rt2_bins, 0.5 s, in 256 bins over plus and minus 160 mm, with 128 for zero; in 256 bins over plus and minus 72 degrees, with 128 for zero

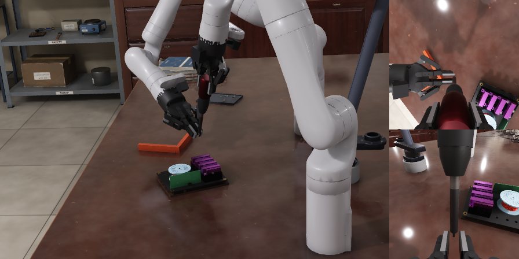R 400 -165 840, -57 63 -52, 74 67 0, 13. L 348 -107 1000, 20 -24 -95, -67 67 -31, 38. Camera 175 1571 1524, 12 -92 -36, -99 -10 -7

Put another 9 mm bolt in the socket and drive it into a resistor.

0 133 99 135 122 127 126 207 123 142 137 131 131 128 172
